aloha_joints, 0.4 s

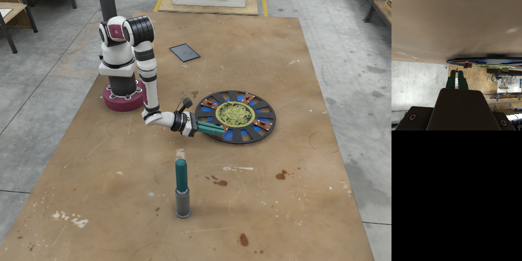R joints 55 60 121 90 81 -23, 393 -196 802, 91 20 -37, -21 98 2, 6. Camera 385 -996 1563, -7 72 -69, 100 10 0
[0.960, 1.051, 2.109, 1.564, 1.417, -0.407, 0.08]

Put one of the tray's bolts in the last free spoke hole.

[0.959, 1.060, 2.104, 1.567, 1.416, -0.411, 0.00]
